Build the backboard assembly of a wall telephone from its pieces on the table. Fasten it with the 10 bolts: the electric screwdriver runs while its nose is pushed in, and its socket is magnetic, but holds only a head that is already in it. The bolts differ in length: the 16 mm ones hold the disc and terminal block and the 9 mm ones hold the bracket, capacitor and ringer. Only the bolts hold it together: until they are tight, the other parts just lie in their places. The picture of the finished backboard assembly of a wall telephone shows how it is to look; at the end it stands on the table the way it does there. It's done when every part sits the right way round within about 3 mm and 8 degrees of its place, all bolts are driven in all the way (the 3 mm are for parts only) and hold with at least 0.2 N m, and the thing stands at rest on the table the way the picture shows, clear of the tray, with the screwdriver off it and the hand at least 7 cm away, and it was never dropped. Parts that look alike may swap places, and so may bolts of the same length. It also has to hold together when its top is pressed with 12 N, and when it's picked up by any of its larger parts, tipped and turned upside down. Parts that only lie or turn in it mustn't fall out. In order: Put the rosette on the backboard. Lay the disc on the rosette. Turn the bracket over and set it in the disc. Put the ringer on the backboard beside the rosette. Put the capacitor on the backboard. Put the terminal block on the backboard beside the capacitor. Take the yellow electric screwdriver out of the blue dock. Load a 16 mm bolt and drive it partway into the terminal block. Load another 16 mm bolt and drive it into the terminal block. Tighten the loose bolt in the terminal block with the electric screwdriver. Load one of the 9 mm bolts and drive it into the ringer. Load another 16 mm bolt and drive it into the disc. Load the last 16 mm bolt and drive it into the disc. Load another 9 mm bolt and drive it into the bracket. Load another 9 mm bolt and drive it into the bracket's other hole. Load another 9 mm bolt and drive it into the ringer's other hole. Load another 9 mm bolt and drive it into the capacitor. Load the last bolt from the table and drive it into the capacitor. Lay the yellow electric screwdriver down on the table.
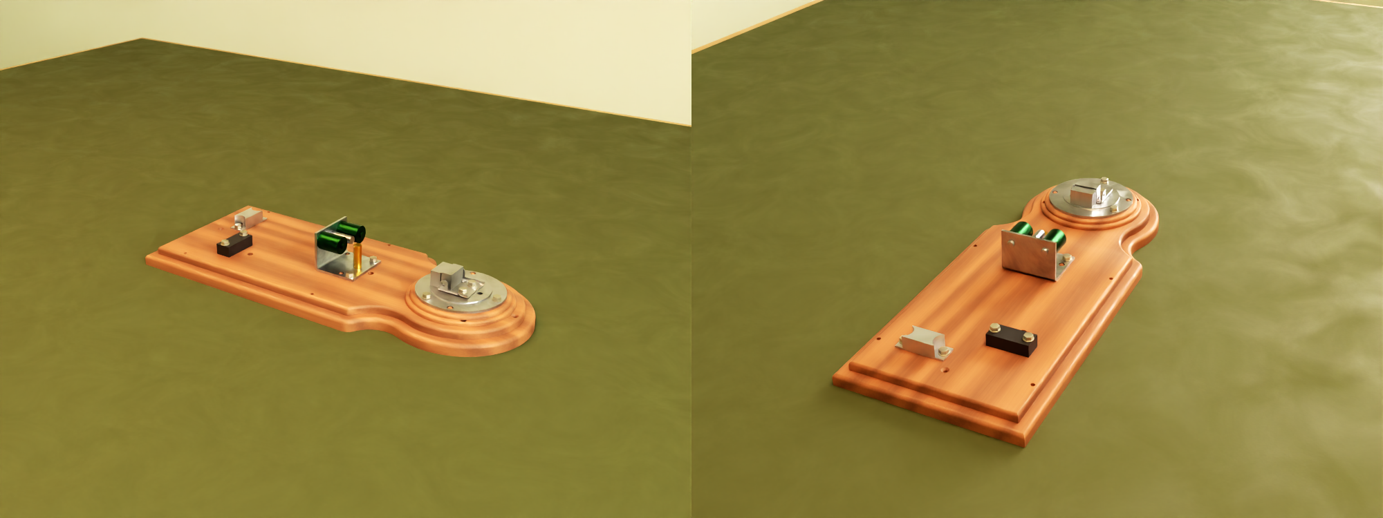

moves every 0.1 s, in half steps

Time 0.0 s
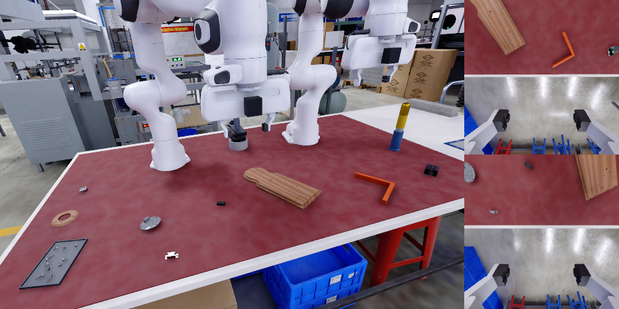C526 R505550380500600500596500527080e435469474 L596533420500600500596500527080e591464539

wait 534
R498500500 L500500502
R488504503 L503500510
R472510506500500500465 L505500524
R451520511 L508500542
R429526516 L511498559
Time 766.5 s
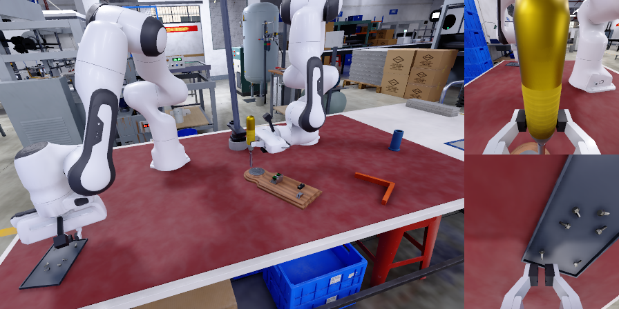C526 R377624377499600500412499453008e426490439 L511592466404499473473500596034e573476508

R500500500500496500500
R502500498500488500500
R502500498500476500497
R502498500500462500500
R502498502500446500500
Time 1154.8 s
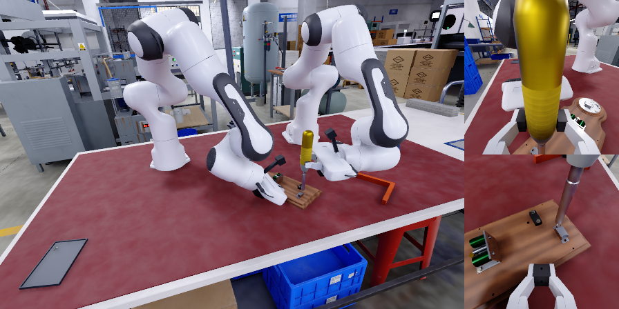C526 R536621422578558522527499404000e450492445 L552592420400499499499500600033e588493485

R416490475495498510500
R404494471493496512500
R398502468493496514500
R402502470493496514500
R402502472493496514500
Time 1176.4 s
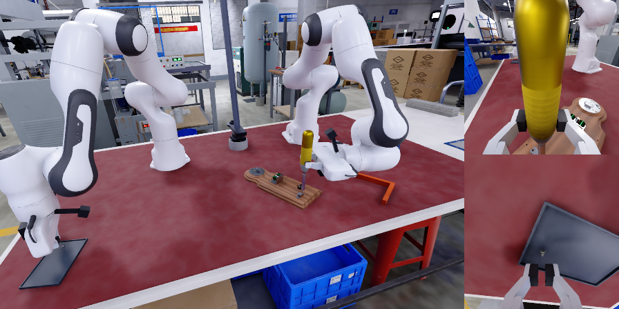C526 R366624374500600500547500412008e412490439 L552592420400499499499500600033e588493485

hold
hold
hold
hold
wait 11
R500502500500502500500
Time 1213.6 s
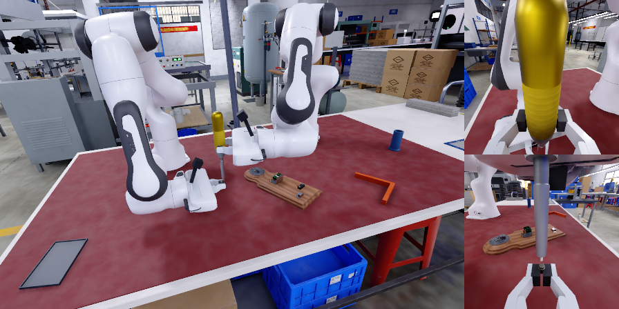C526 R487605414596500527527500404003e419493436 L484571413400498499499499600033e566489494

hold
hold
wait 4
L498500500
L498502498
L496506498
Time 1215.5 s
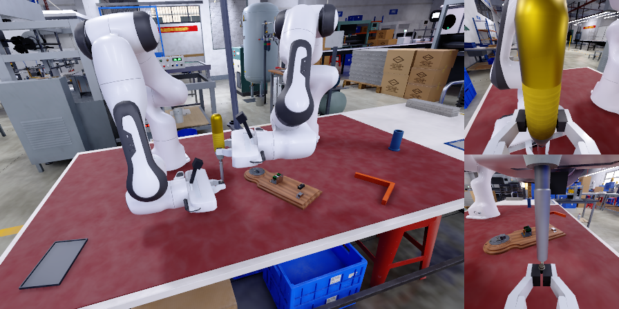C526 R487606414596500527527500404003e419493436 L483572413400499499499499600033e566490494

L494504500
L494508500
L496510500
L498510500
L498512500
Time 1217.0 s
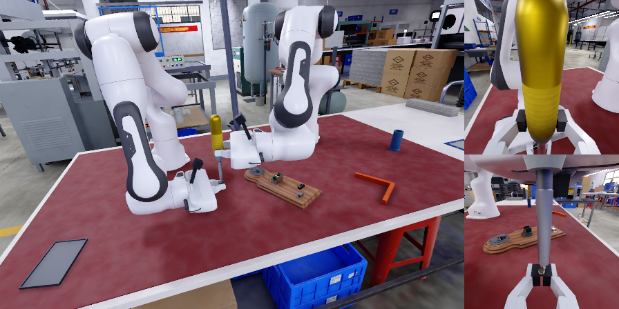C526 R487606414596500527527500404003e419493436 L482573413400498499499500600033e565491493

hold
hold
hold
hold
hold
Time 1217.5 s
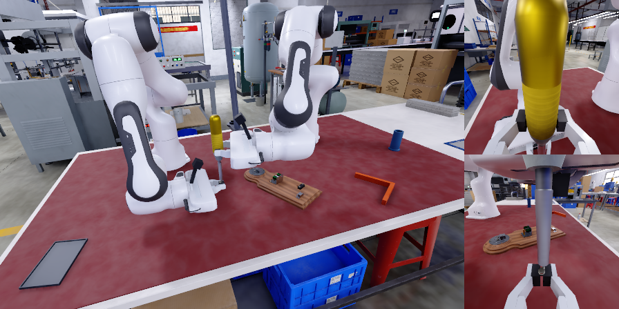C526 R487606414596500527527500404003e419493436 L482573412400498499499500600033e565491493

hold
hold
hold
hold
hold
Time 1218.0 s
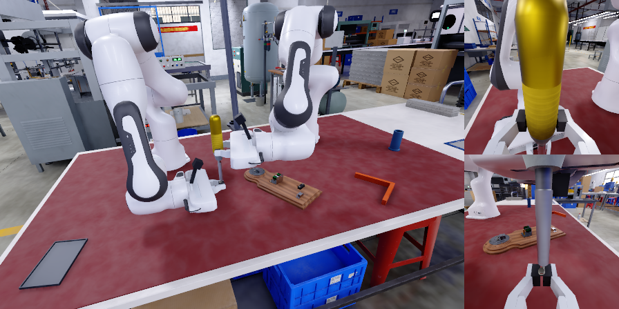C526 R487606414596500527527500404003e419493436 L482573413400498499499500600033e565491493

hold
hold
hold
hold
hold
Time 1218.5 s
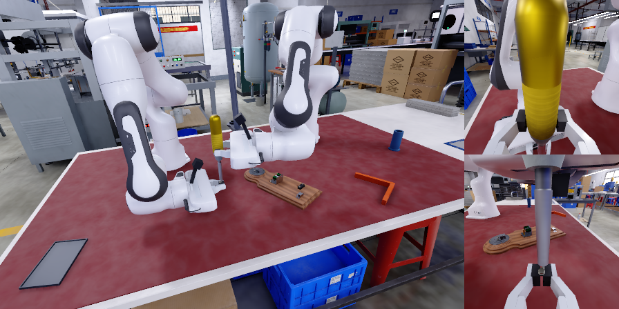C526 R487606414596500527527500404003e419493436 L482573413400498499499500600033e565491493

hold
hold
hold
hold
hold
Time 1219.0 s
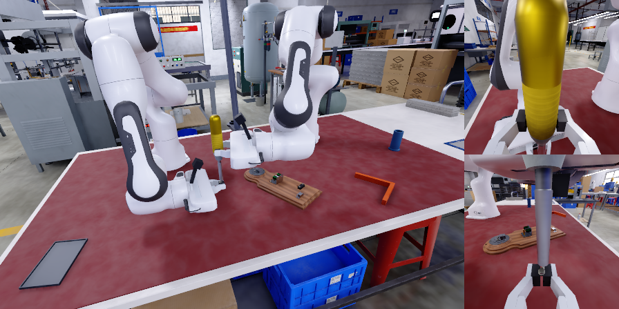C526 R487606414596500527527500404003e419493436 L482573413400498499499500600033e565491493

hold
hold
hold
hold
hold
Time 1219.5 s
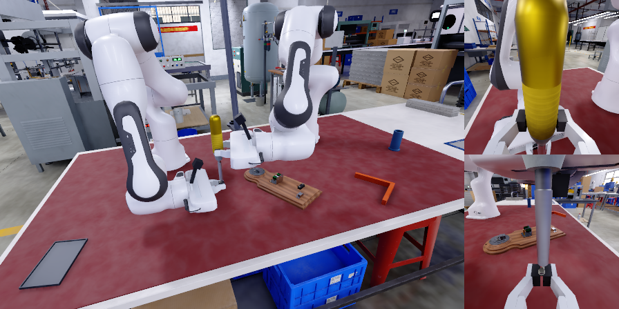C526 R487606414596500527527501404003e419493436 L482573413400498499499500600033e565491493

hold
hold
hold
hold
hold
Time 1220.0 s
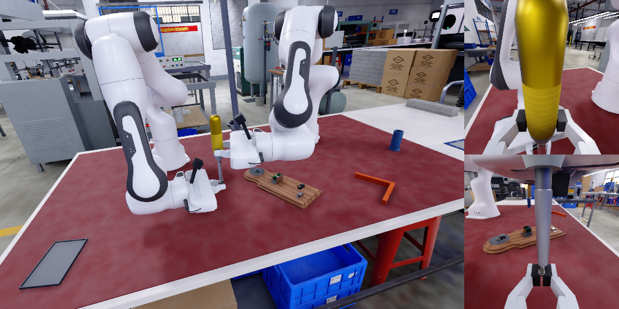C526 R487606414596500527527500404003e419493436 L482573413400498499499500600033e565491493

hold
hold
hold
hold
hold
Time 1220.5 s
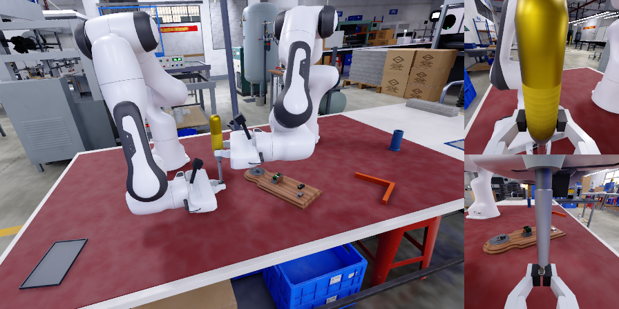C526 R487606414596500527527501404003e419493436 L482573413400498499499500600033e565491493

hold
hold
hold
hold
hold
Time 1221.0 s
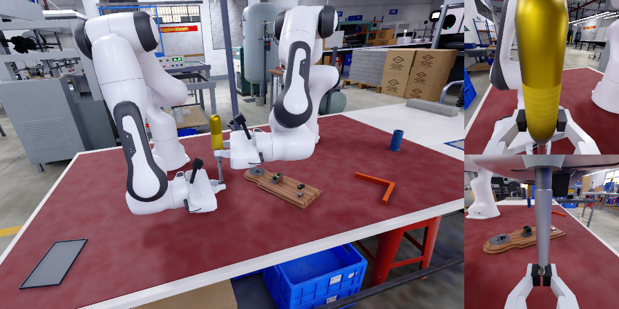C526 R487606414596500527527500404003e419493436 L482573413400498499499500600033e565491493

hold
hold
L502508502
L500504502
L502500502
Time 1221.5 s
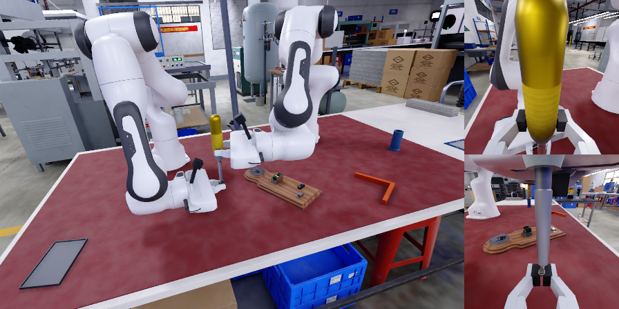C526 R487606414596500527527500404003e419493436 L482573413400498499499500600033e565491493

L504496502500500500500
L506494502500500502500
L506492502500500504500
L506492502
L504492500500500502500
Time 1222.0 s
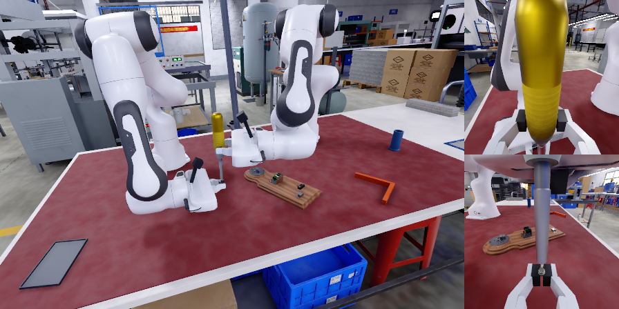C526 R487605414596500527527500404003e419493436 L483572413400496499499500600033e566490493

hold
hold
hold
hold
hold
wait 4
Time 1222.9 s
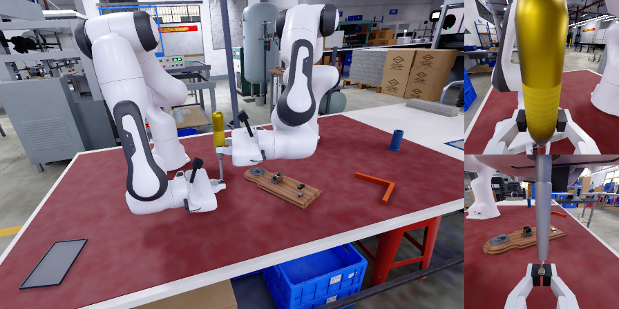C526 R487605414596500527527500404003e419493436 L483571413400496499499500600033e566490494

hold
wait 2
R496500498 L508498504
R490500499 L520498507
R476500493498500502500 L545498511
R459500486498500506500 L565498518
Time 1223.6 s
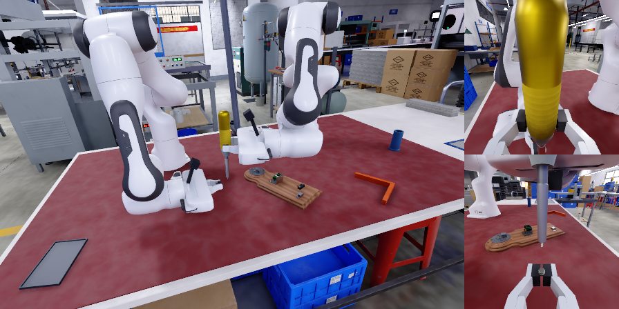C526 R483606413596501527527500404003e419492437 L490571415400496498498500600033e568488495

R441506477497500514500 L577498520
R426514468493500522500 L573500520e521482513
R414518461490500531500 L557500517
R407520457490498539500 L539498514
R403518456488498541500 L520496507
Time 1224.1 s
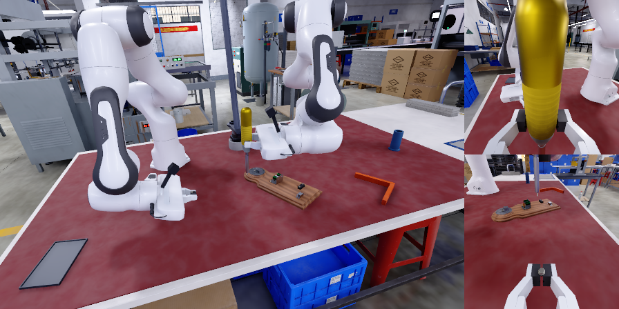C526 R462610403593527526527501404003e415488441 L505571419400496498498500600033e574483498

R401516454488500541500 L508498502
R401516454488500543500
R403516452486500543500
R403518452486500543500
R401520452488500543500
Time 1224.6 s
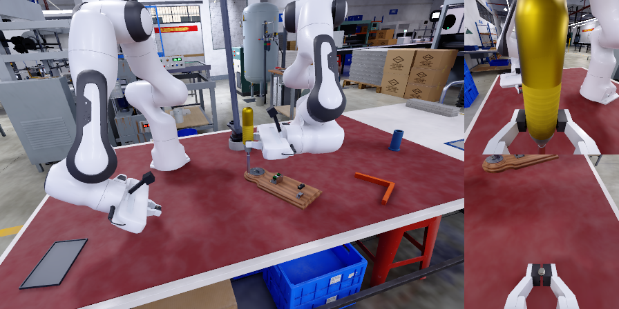C526 R435614391576561521527500404003e414484445 L505571419400496499499500600033e574483498

R401520452488500543500
R401520454488500541500
R397518454488500543500
R393518452487500545500
R393516450487498545500
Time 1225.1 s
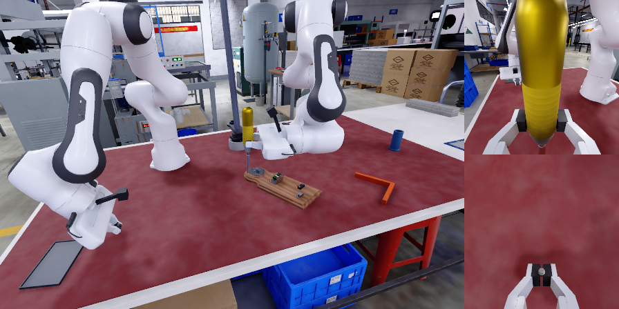C526 R408618378548587513527500404003e414484444 L505571419400496499499500600033e574483498

R397518454487500545500
R399518456489500545500
R397516458488500543500
R405516459488500541500
R414518461488500537500
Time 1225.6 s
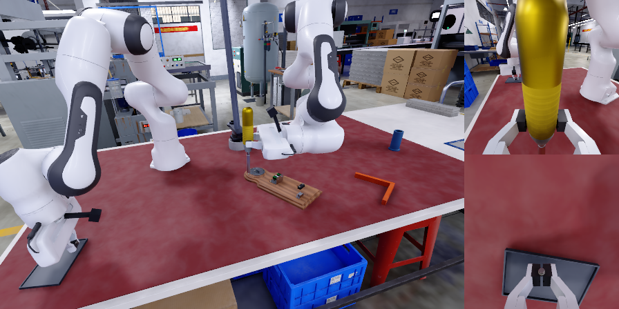C526 R381622367513599504527500404003e416490439 L505571419400496499499500600033e574483498

R434520468492498531500
R453522479493500522500
R475520487495500512500
R492518494
R500512498
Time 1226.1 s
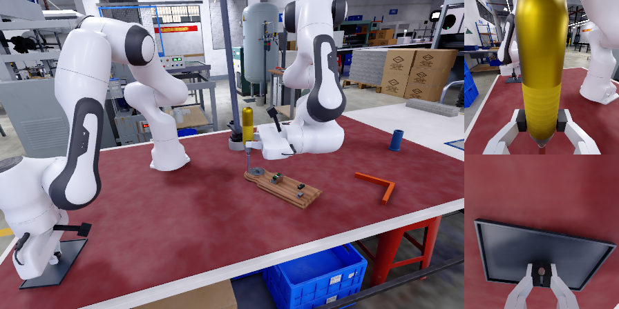C526 R372627363500600500527500404003e417496434 L505571419400496499499500600033e574483498

R502510500
hold
R498502498500500500514
R498500498500500500506
hold
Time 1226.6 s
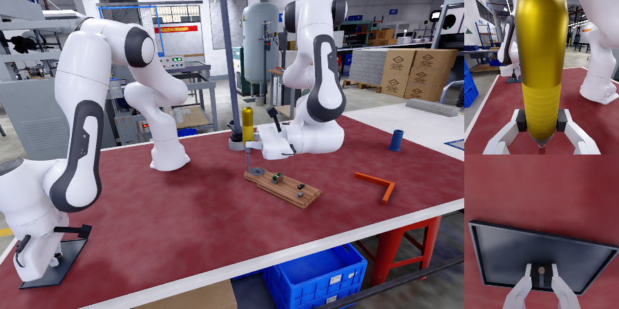C526 R372628363500600500527500404005e417497433 L505571419400496499499500600033e574483498

hold
hold
hold
hold
R500496500
R500492500
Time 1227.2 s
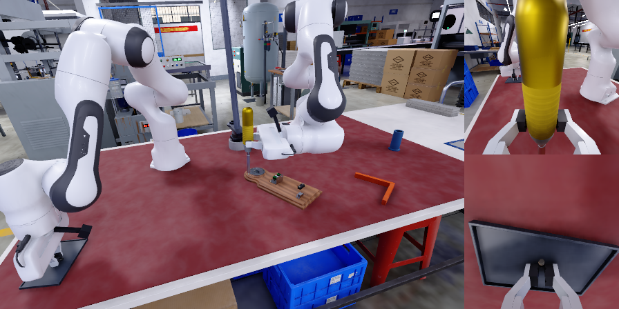C526 R372628363500600500527500404008e417497433 L505571419400496499499500600033e574483498

R500486500
R502484502
R502484502
R502488500
R500492500
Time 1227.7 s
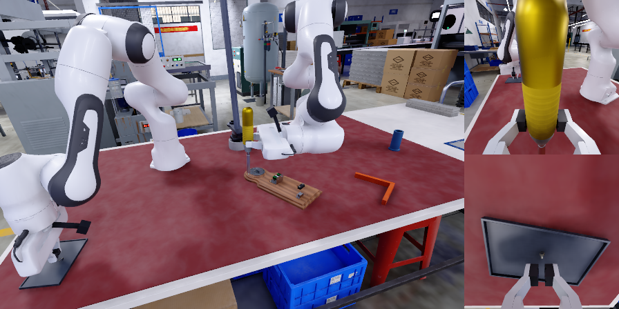C526 R372624363500600500527500404008e417494435 L505571419400496499499500600033e574483498

hold
hold
hold
hold
hold
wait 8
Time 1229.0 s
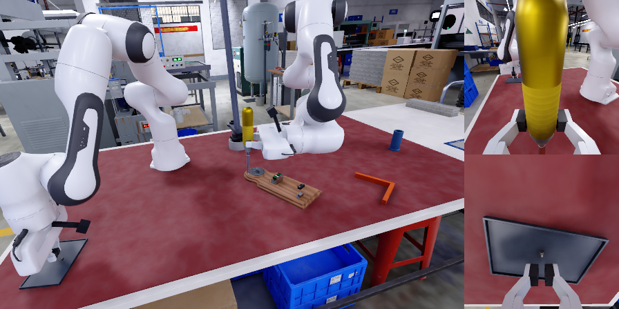C526 R372624363500600500527500404008e417494435 L505571419400496499499500600033e574483498

hold
hold
hold
hold
hold
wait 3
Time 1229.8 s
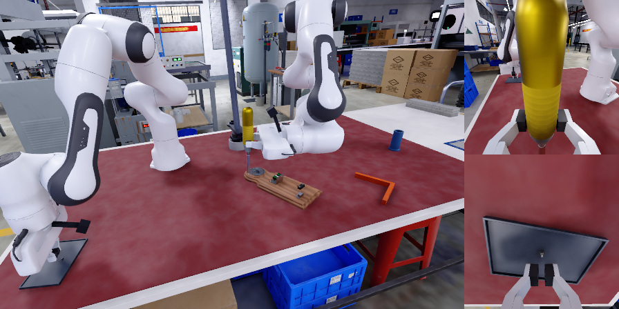C526 R372624363500600500527500404008e417494435 L505571419400496499499500600033e574483498

hold
hold
hold
hold
hold
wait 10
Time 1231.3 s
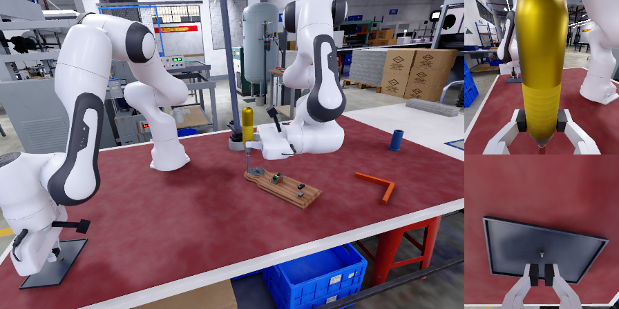C526 R372624363500600500527500404008e417494435 L505571419400496499499500600033e574483498

hold
hold
hold
hold
hold
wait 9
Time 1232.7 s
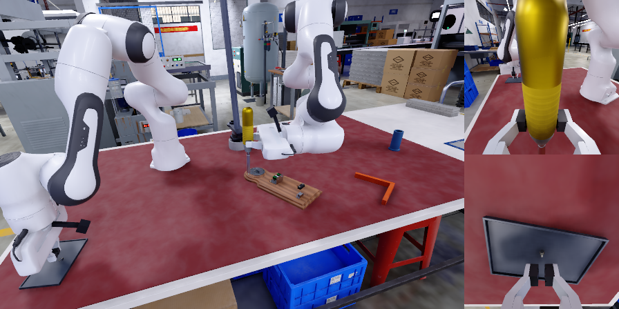C526 R372624363500600500527500404008e417494435 L505571419400496499499500600033e574483498

hold
hold
hold
hold
hold
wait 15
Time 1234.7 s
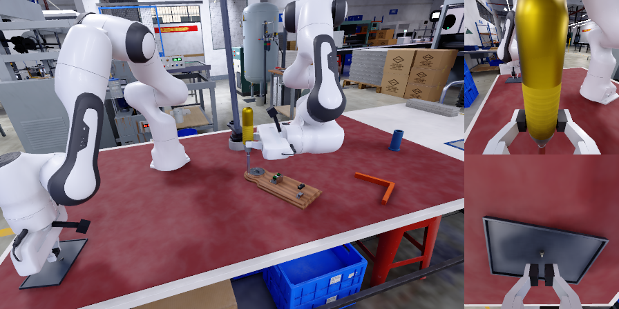C526 R372624363500600500527500404008e417494435 L505571419400496499499500600033e574483498

hold
hold
hold
hold
hold
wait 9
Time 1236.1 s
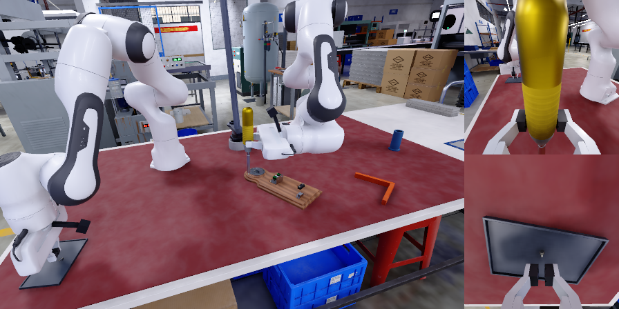C526 R372624363500600500527500404008e417494435 L505571419400496499499500600033e574483498

hold
hold
hold
hold
hold
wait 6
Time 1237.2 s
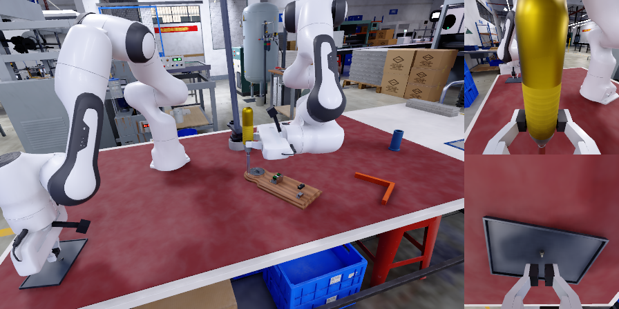C526 R372624363500600500527500404008e417494435 L505571419400496499499500600033e574483498

hold
hold
hold
hold
hold
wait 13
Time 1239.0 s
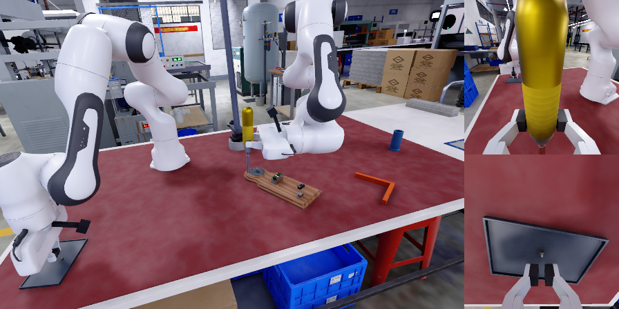C526 R372624363500600500527500404008e417494435 L505571419400496499499500600033e574483498

hold
R500500500500498500500
R498502498500496500500
R498504498500492500500
R498508498500490500500
R500510498500488500500
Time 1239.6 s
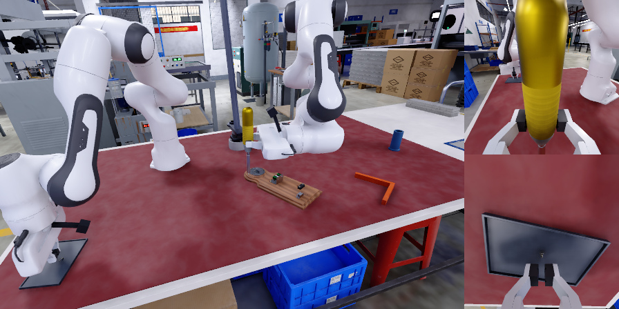C526 R372624363500600500531500405008e417495435 L505571419400496499499500600033e574483498

R498514498500490500500
R498512500500494500500
R498510500
R500508498
R500506500
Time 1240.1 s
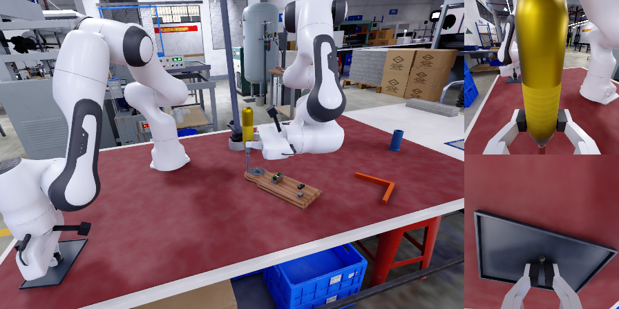C526 R372628362500600500537500407008e416497433 L505571419400496499499500600033e574483498

hold
R502500500
R502502500
R502502500500498500500
R500502500
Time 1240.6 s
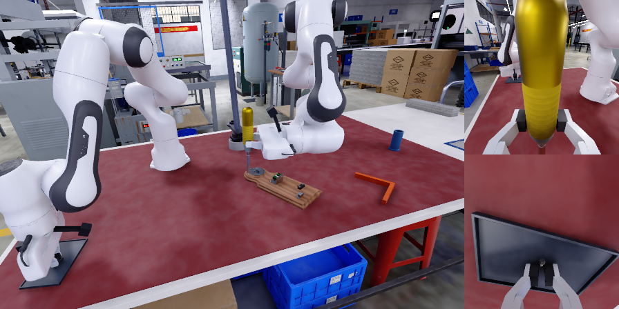C526 R372628362500600500537500407008e416497433 L505571419400496499499500600033e574483498

hold
R498502498500500500493
hold
R500502500
hold
